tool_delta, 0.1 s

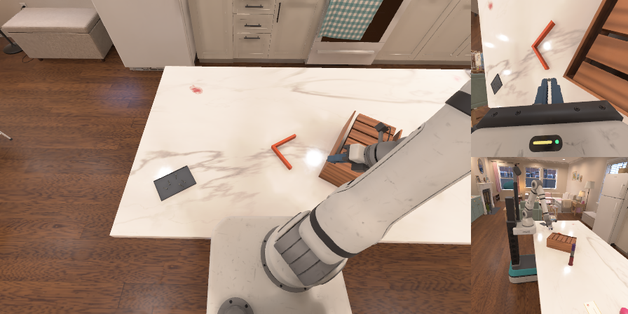R 333 598 366, -47 79 40, 86 51 0, 6. Base. Head 0 58. Camera 759, 0 85 53, 100 0 0

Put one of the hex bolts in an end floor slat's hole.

R498531475493502485494 B500500500
